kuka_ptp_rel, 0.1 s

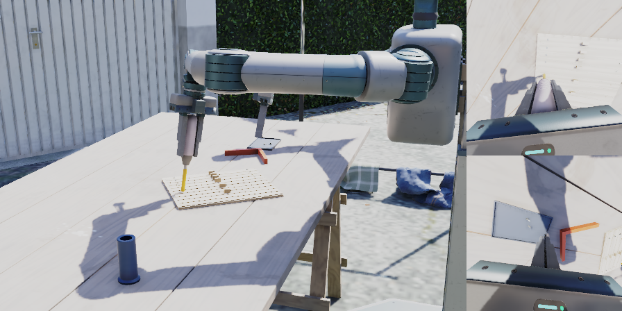R joints 60 54 -58 99 83 -84 27, 628 -311 53, 11 29 -95, -23 94 26, 2. L joints 95 31 -97 92 -95 90 22, 676 201 127, 10 16 -98, -61 -77 -18, 35. Torso joints 623. Base. Camera -41 1696 618, 34 -89 -29, -94 -35 -2

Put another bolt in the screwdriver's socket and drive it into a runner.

R: PTP_REL {A1 -0.63, A2 -0.83, A3 0.61, A4 -2.27, A5 4.88, A6 -1.65, A7 4.53}
R: GRIP(0.2)
L: PTP_REL {A1 0.33, A2 -1.82, A3 -1.49, A4 1.58, A5 -2.20, A6 1.58, A7 3.33}
L: GRIP(0.0)
